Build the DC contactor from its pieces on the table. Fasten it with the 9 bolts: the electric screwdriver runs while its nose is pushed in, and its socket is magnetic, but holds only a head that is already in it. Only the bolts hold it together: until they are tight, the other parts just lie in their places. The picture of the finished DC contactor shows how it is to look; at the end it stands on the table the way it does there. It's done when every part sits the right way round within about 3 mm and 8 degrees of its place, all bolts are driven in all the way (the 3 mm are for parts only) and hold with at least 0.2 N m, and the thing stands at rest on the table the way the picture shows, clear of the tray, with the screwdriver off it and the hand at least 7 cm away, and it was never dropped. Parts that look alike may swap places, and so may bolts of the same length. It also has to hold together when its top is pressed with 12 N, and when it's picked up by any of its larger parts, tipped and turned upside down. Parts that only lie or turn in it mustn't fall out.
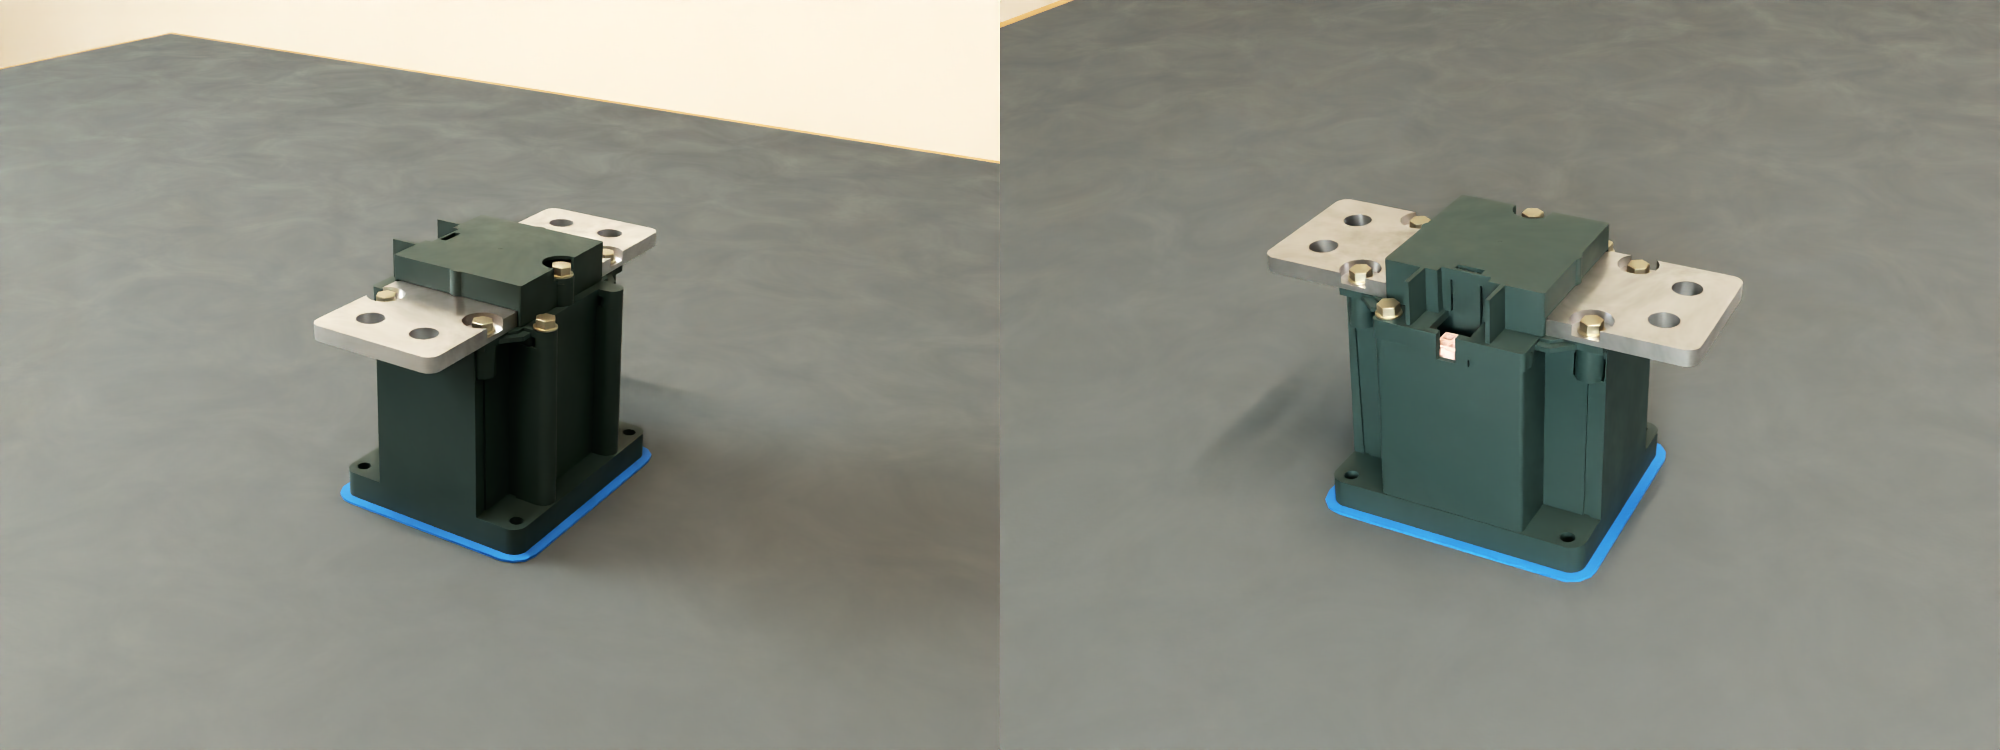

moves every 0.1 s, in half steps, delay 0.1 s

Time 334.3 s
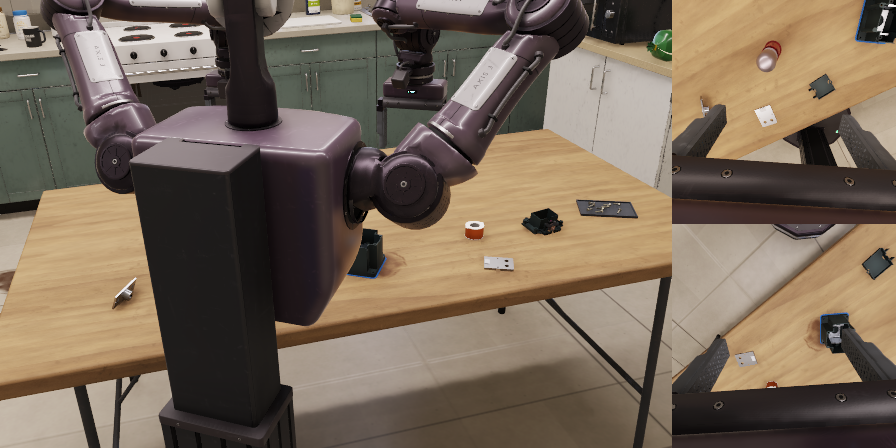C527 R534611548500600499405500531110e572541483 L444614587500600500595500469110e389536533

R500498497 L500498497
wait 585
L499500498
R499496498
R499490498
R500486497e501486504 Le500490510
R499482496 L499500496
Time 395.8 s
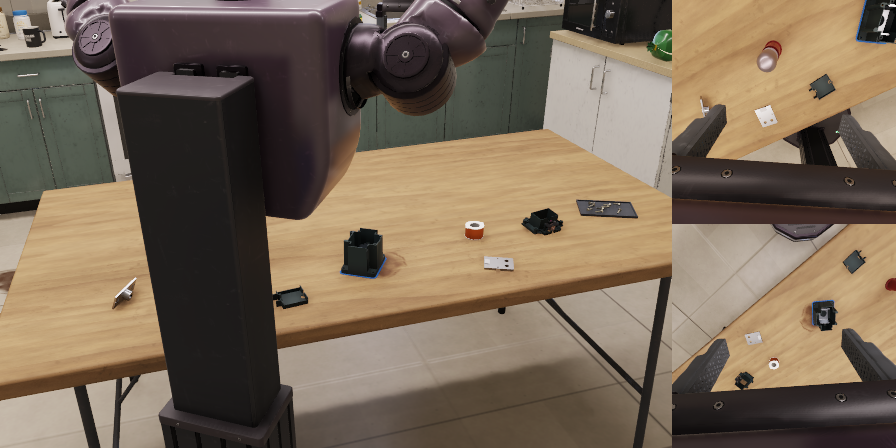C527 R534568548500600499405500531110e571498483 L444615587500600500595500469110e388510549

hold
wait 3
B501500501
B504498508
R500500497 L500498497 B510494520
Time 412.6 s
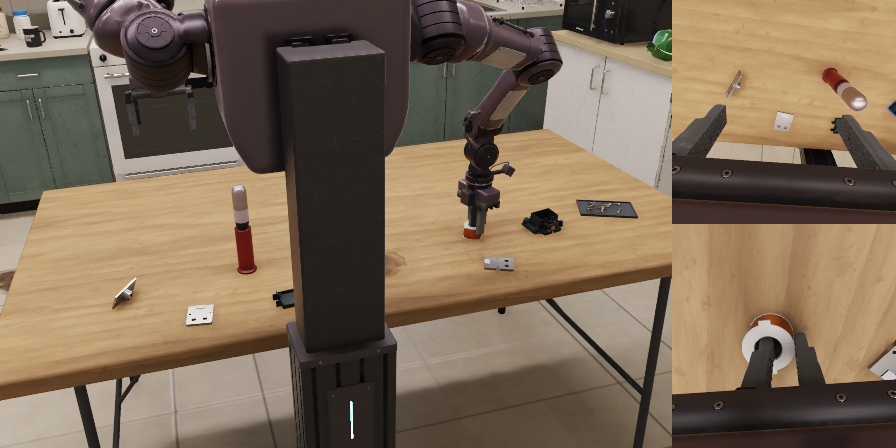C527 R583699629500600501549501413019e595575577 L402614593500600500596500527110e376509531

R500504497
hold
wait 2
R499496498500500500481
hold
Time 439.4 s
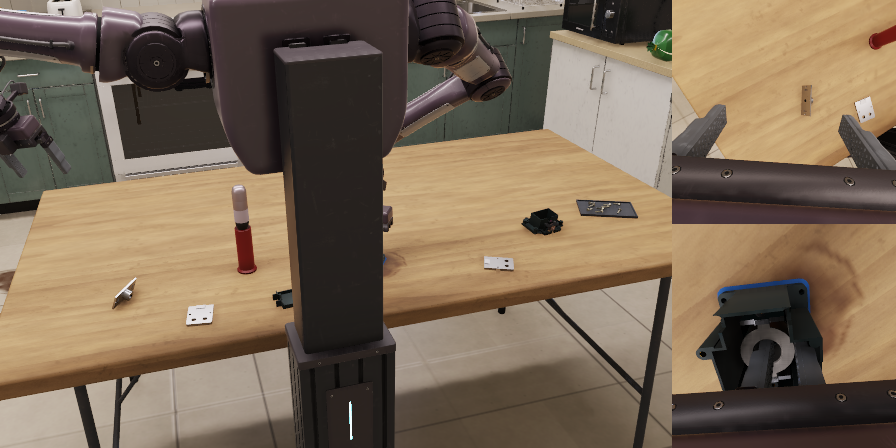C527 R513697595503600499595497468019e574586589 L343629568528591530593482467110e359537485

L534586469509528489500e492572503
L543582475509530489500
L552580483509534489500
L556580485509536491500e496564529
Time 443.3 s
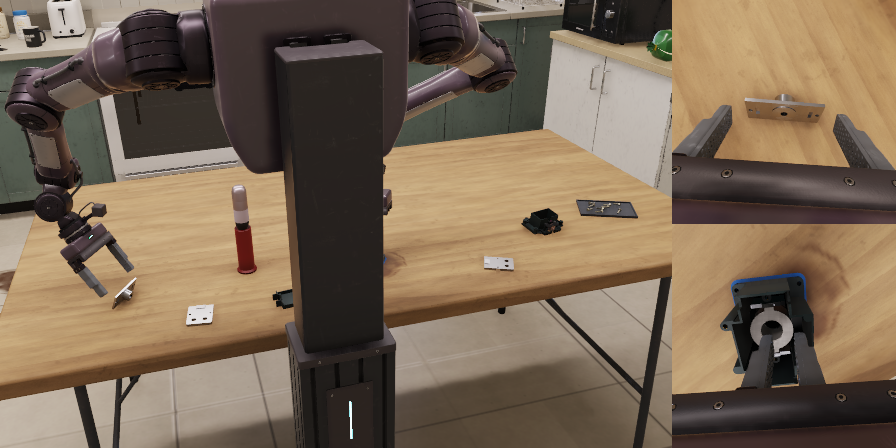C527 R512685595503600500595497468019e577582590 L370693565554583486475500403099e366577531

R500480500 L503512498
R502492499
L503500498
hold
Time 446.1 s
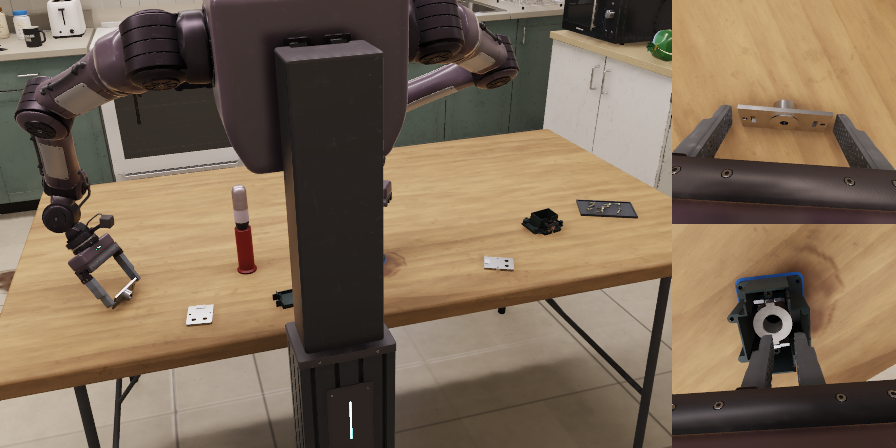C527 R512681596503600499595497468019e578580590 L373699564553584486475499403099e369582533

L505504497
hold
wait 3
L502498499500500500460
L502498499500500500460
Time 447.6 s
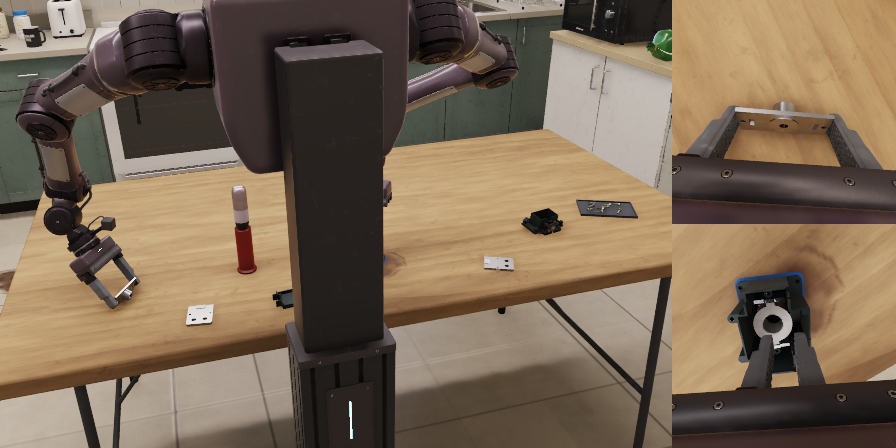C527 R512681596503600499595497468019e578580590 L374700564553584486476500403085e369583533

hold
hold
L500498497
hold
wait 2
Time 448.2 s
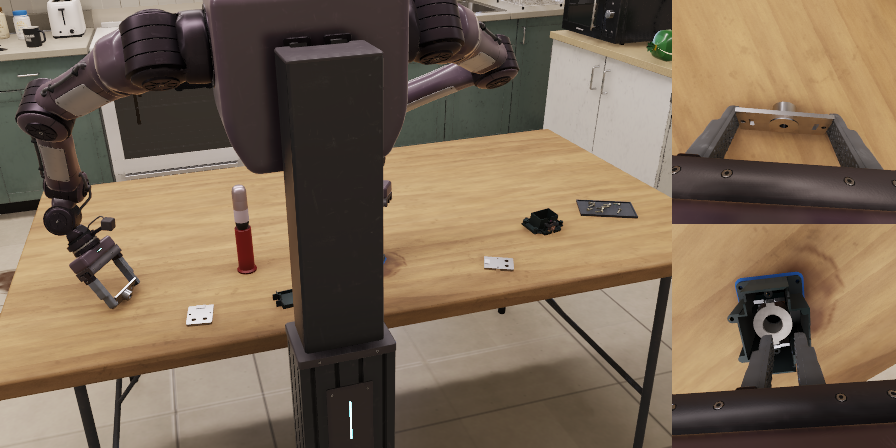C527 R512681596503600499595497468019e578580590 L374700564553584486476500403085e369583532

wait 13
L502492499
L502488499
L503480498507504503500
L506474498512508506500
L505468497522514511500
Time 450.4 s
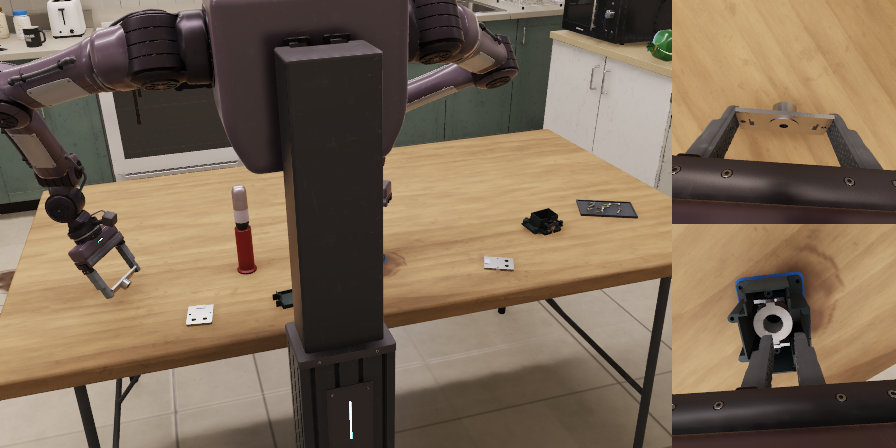C527 R512681595503600499595497468019e578580590 L374692563540592501459518411085e359570514

L504488502545538537500
L503496500540538540500
L501502502538538544500
L503508500535538546500
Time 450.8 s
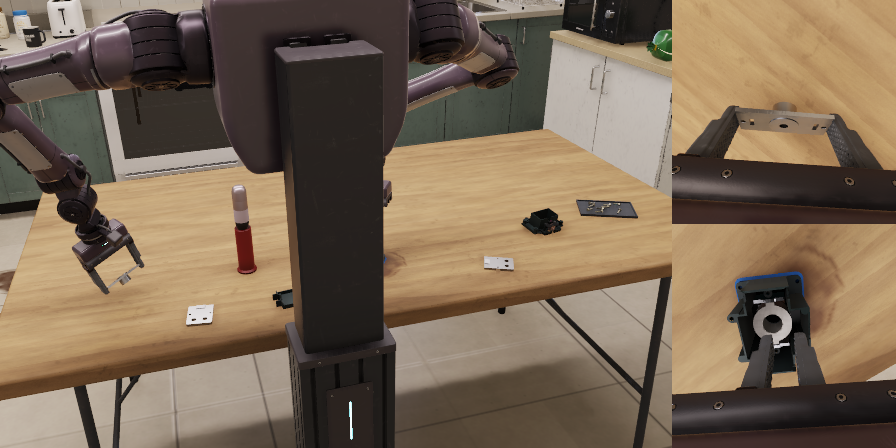C527 R512681595503600499595497468019e578580590 L374690564516596525429529436085e357564500

L503514498530536547500
L502520496525530543500
L502524496519524538500
L503524498512516528500
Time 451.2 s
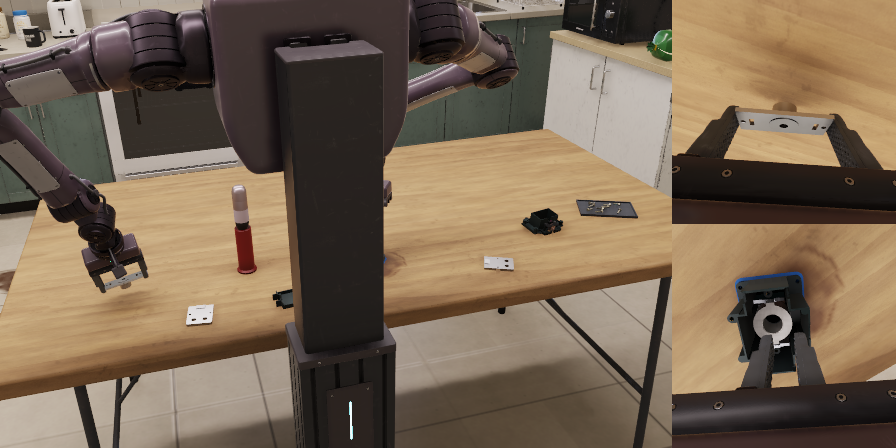C527 R512681596503600499595497468019e578580590 L374693564494589545408512463085e357567497

L503524498508510519500
L502518499504506509500
L502510499
hold
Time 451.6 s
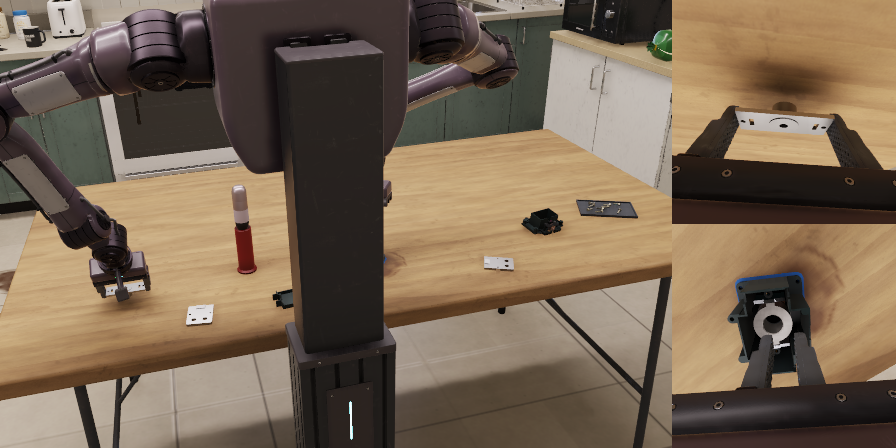C527 R512681596503600499595497468019e578580590 L374698564485584552404500472085e358572501

hold
hold
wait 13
L502500499
L503504500
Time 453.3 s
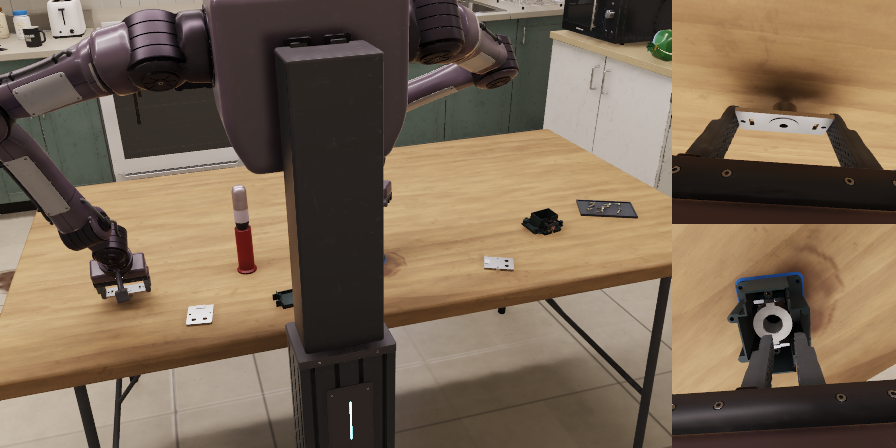C527 R512681596503600499595497468019e578580590 L374699564485584552404500472085e358573502

L504508499501502502500
L502510499
L499510498
L500510500
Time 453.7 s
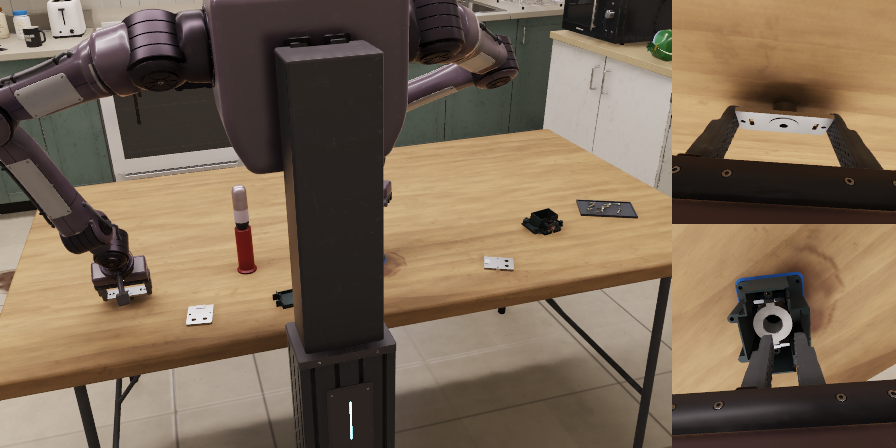C527 R512681596503600499595497468019e578580590 L374701565485584553404499473085e359575503

L502498499
hold
hold
hold
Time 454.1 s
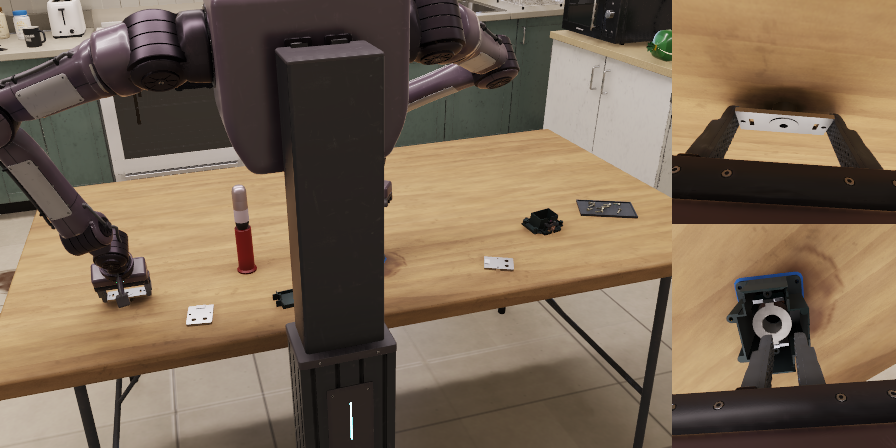C527 R512681596503600499595497468019e578580590 L374701565485584553404499473085e359575503

hold
hold
hold
hold
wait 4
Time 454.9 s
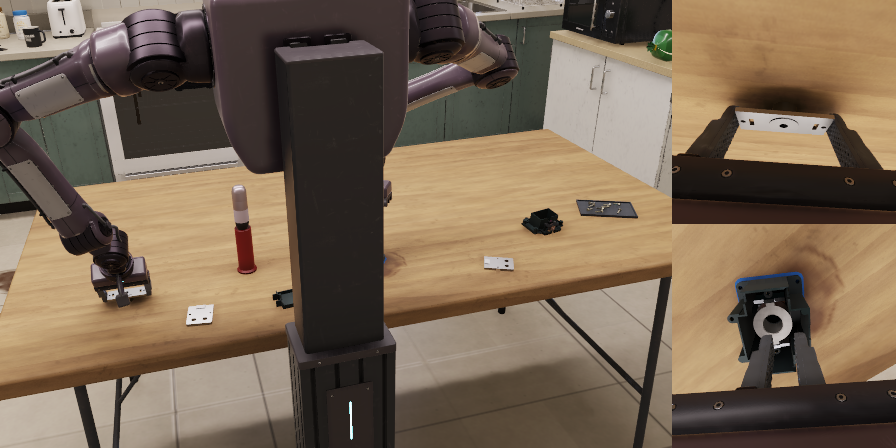C527 R512681596503600499595497468019e578580590 L374701565485584553404500473085e359575503

hold
hold
hold
L502498499500500500514
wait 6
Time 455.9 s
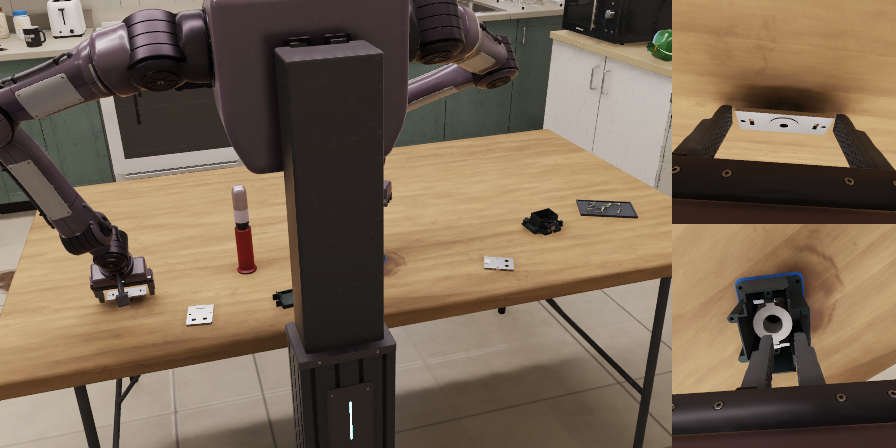C527 R512681596503600499595497468019e578580590 L374701565485584553404500473099e359575503

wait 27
L500498497
L502496496
L503492493
L503482491
L505474489500498500500
L506470491499494496500
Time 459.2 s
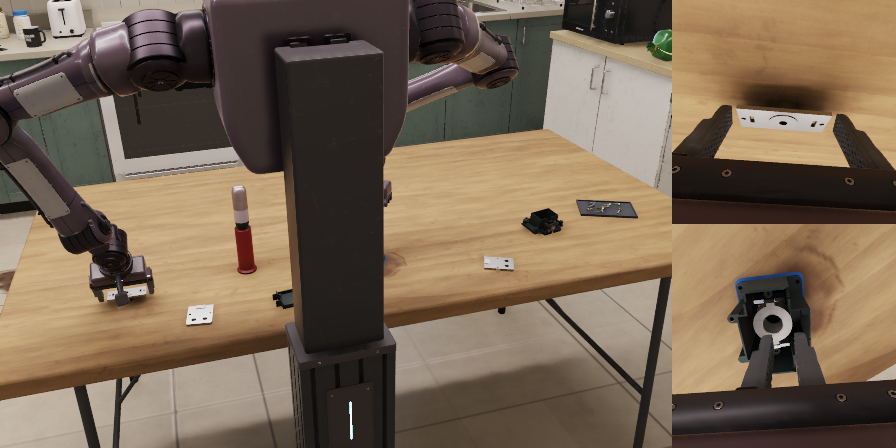C527 R512681596503600499595497468019e578580590 L374699564485584553404500473099e359573501

L503468493496486491460
L502468496493472483460
L502472499490460475460
L500482500488448469500
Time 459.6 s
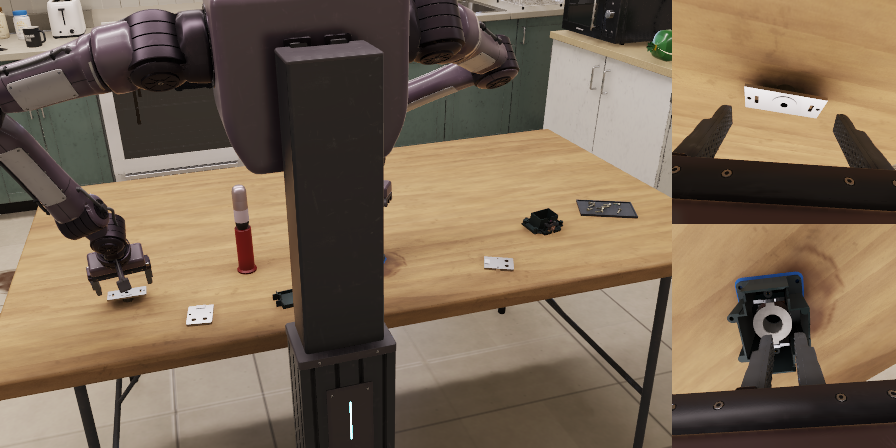C527 R512681596503600499595497468019e578580590 L375693562485586548408506461099e357568497

L500488503486438466460
L501492502482430467500
L500490503480426468500
L500490503479426470500
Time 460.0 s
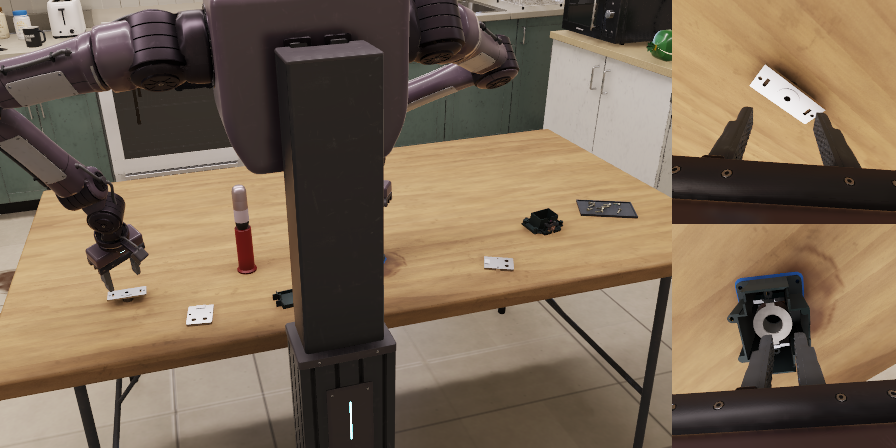C527 R512681596503600499595497468019e578580590 L374690563489594532439519423059e357566497

L501492502477426474500
L501494502478428479500e502512545
L501496502480432485500
L500506503483446490500
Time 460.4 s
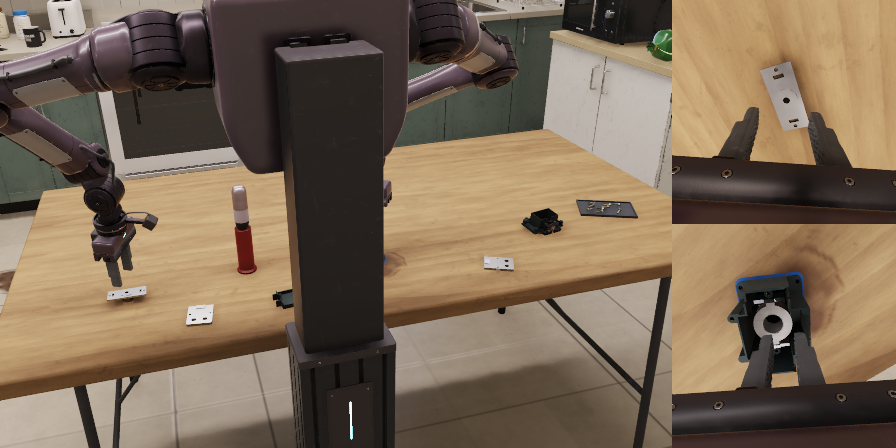C527 R512681596503600499595497468019e578580590 L374688563496599512493512401048e357567504

L502518499485460493500
L502524499491476497500
L502524499496488498500
L502518499
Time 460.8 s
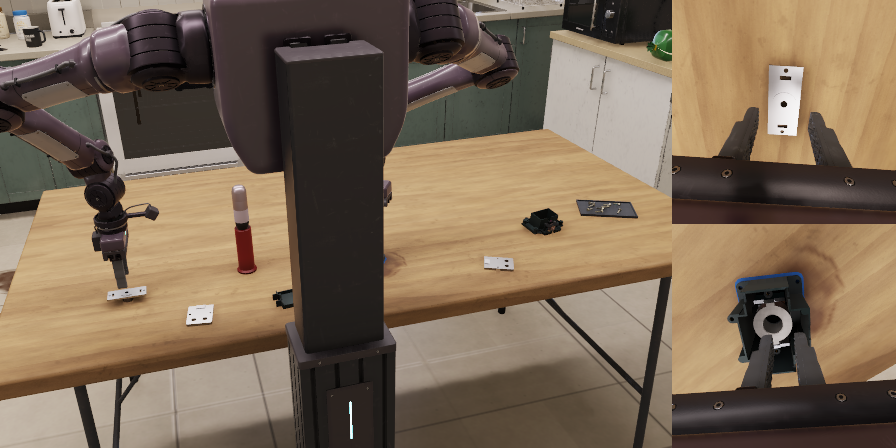C527 R512681596503600499595497468019e578580590 L374692564500600500525500403048e359571510

L502512499
hold
hold
hold
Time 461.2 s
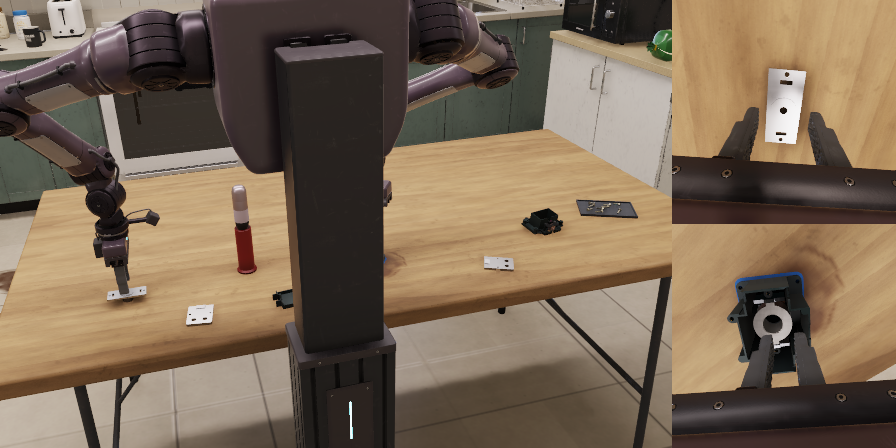C527 R512681596503600499595497468019e578580590 L374695564501600500527500404048e359573512

L502498499
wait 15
L502500499
L504504499
L504510499
L502516499
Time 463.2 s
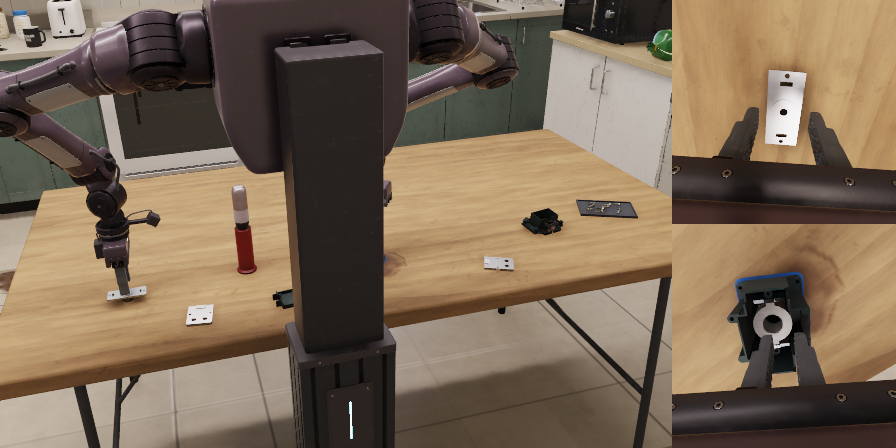C527 R512681596503600499595497468019e578580590 L374696564500600500527500404048e359573512

L502518499
L502516499
L504512499
hold
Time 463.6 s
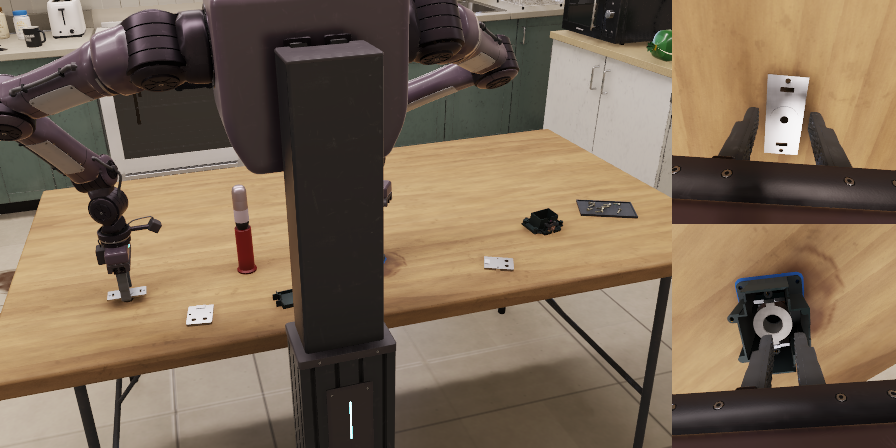C527 R512681596503600499595497468019e578580590 L374700564500600500527500404048e360576514

hold
L502498499501500502460
L502498499501500502460
L500498497500500500460
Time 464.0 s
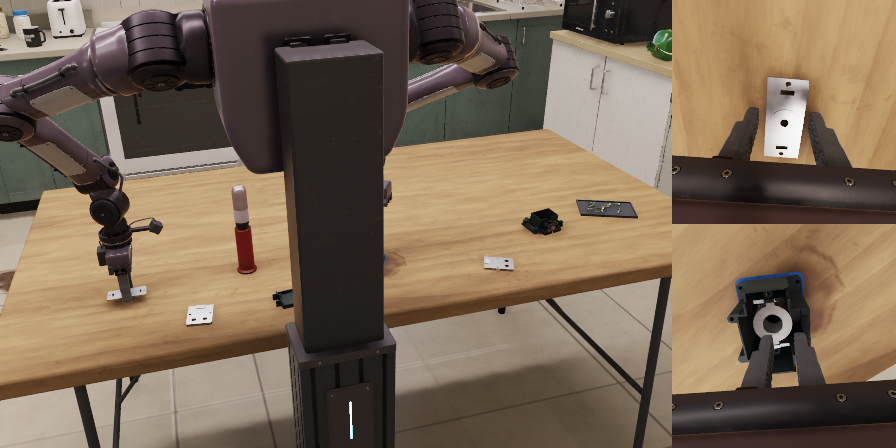C527 R512681596503600499595497468019e578580590 L375700564500600500527500404048e361576514

hold
hold
L500498500500500500462
hold
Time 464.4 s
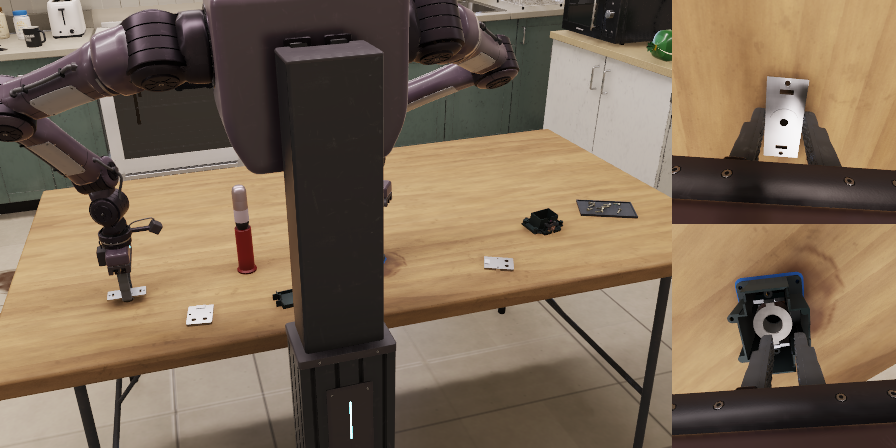C527 R512681596503600499595497468019e578580590 L375700564500600500527500404035e361576514

hold
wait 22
L502492499
L502486499
L502470499
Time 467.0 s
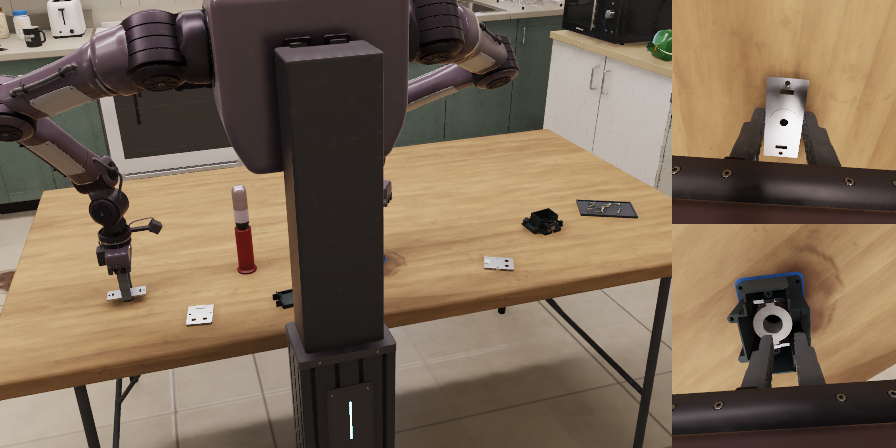C527 R512681596503600499595497468019e578580590 L375700564500600500527500404035e360576514

L502454499
L502438499
L503428498
L503414498
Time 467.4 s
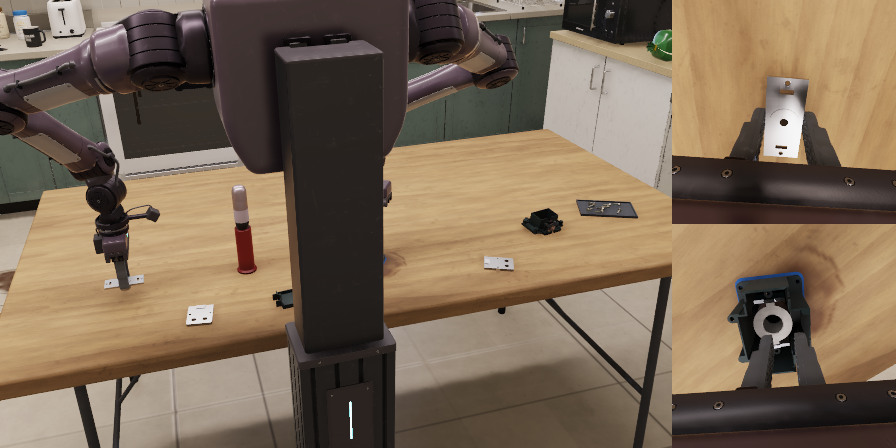C527 R512681596503600499595497468019e578580590 L374691564500600500527500404035e358571510

L505404497
L505406497
L503420498
L502442499
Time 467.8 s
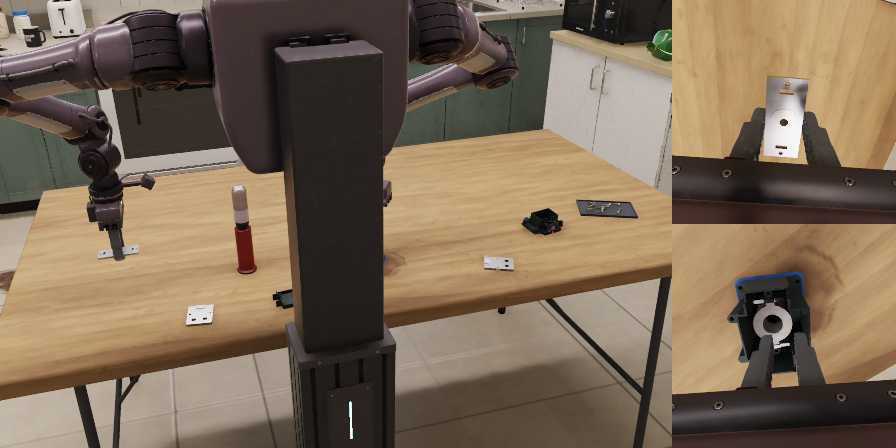C527 R512681596503600499595497468019e578580590 L375671564500600500527500404035e356563502

L502462499
L502480499
L502492499
hold
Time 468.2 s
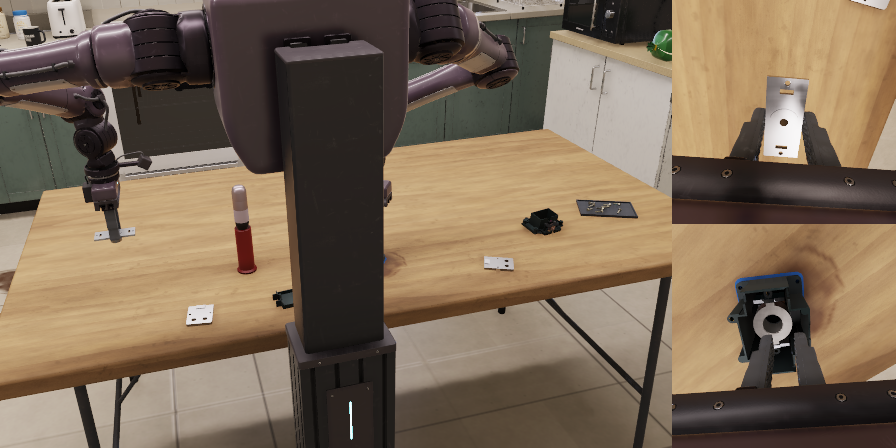C527 R512681596503600499595497468019e578580590 L375662564500600500527500404035e356561500

hold
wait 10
B499495501
B498488502
B497479504
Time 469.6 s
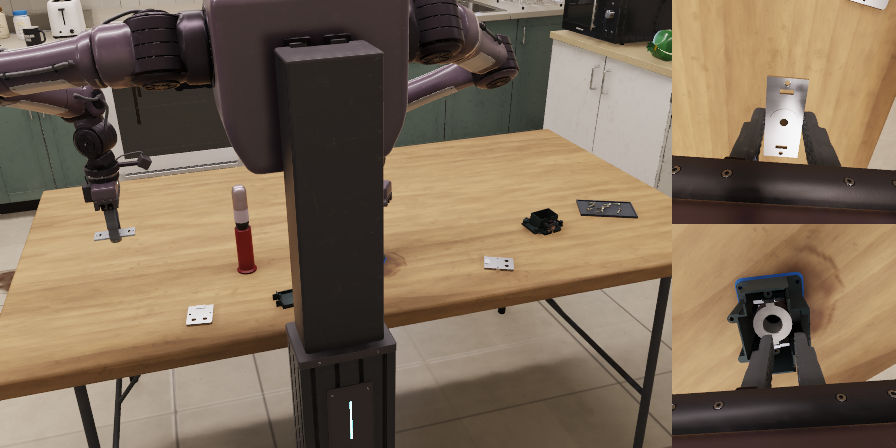C527 R512681596503600499595497468019e578580590 L375662564501600500527500404035e357561500

B496471506
B495464507
B494458508
B493452509
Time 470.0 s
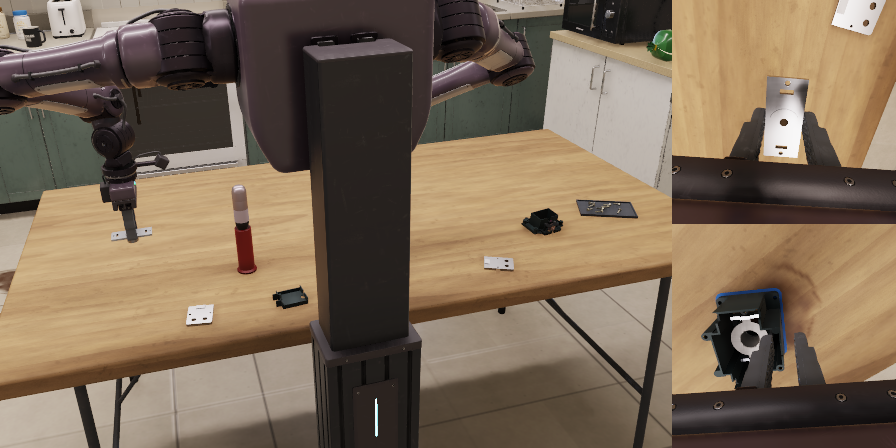C527 R523681598503600499595497469019e589580593 L387662564500600500528500404035e369561499

B492447511
B491442512
B491439512
B491436512
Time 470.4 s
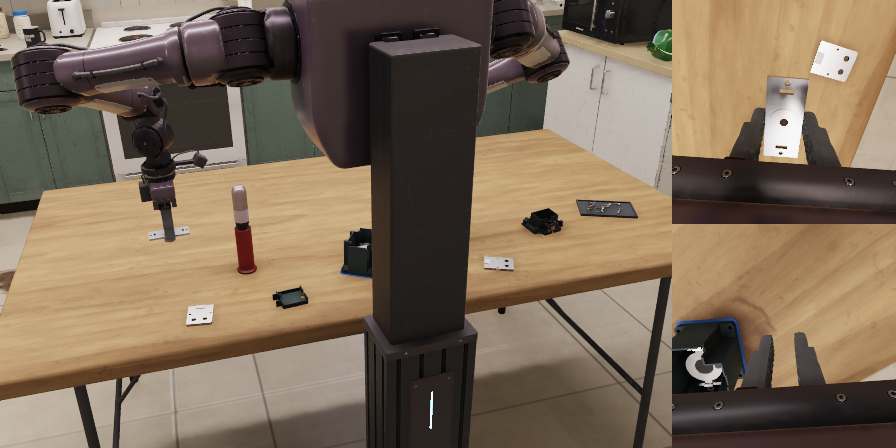C527 R543681602503600499596497472019e609580600 L408662563500600500532500405035e392561498

B490434513
B490434514
B490434513
B491435513
